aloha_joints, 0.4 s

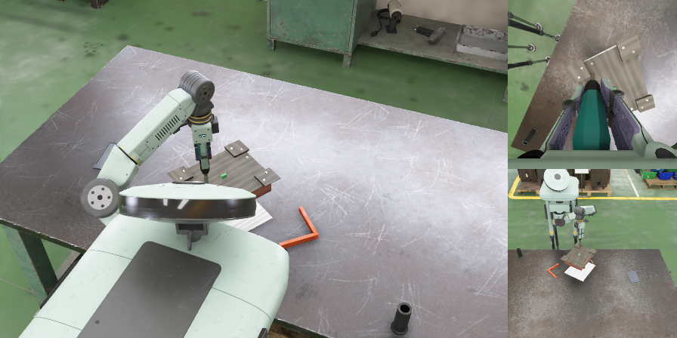R joints -85 112 59 99 61 114 -149, 587 209 343, 0 0 -100, 84 54 0, 27. Torso joints 616. Base. Camera -468 -399 1448, 67 29 -69, 39 -92 -1
[-1.487, 1.955, 1.036, 1.730, 1.066, 1.989, -2.594, 0.22, 0.616, 0.000, 0.000, 0.000]

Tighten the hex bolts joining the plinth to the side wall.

[-1.540, 1.957, 1.044, 1.733, 1.065, 1.978, -2.838, 0.00, 0.617, 0.000, 0.000, 0.000]
